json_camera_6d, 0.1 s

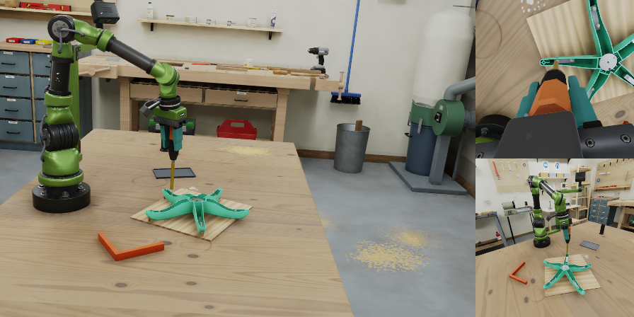R -203 -43 1516, 1 91 42, 82 23 -52, 36. Camera 626, 7 -95 -30
{"arm": {"position": [-0.203, -0.043, 1.516], "rotation": [0.568, -0.351, 0.745, 0.823, 0.227, -0.520], "gripper": 0.036}}

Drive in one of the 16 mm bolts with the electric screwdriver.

{"arm": {"position": [-0.202, -0.050, 1.514], "rotation": [0.596, -0.343, 0.726, 0.803, 0.234, -0.548], "gripper": 0.026}}
